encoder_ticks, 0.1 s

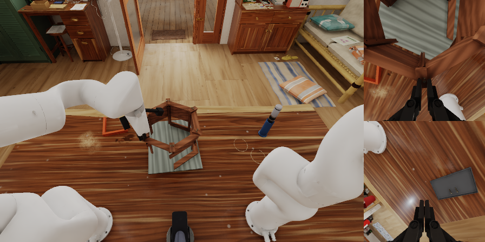R joints -53 -9 -10 134 -11 71 -109, 182 -644 175, -26 18 -95, 74 -59 -32, 2. L joints 39 -25 -6 143 -3 62 -25, 344 148 214, 0 0 -100, -87 -50 0, 10. Camera -83 -3 804, 64 -2 -77, -4 -100 0
1447,1949,1935,3570,1926,2860,805,2,2497,1764,1979,3678,2013,2752,1769,10

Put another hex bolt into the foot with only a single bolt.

1475,1940,1983,3526,1918,2979,963,0,2497,1763,1979,3678,2013,2752,1769,9
